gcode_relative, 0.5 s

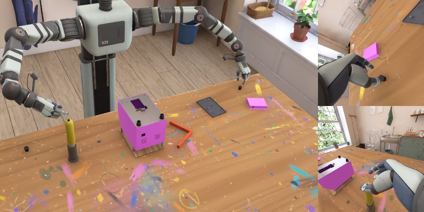R 548 -378 286, -17 77 -62, 98 22 0, 23, tips 12 15 105, 13 64 105, 5 37 62, -8 34 55. L 429 676 67, 0 -1 -100, -99 -11 0, 18, tips 13 -18 105, 12 -61 105, 5 -36 62, -9 -34 55. Base. Camera 1664 -603 1218, -67 40 -63, 47 88 7

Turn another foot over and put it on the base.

T1 G91 G1 X0.0 Y0.0 Z0.0 A0.0 B0.0 C0.0 S22.6
T2 G91 G1 X-3.7 Y9.0 Z-1.6 A0.1 B-0.1 C1.2 S18.1
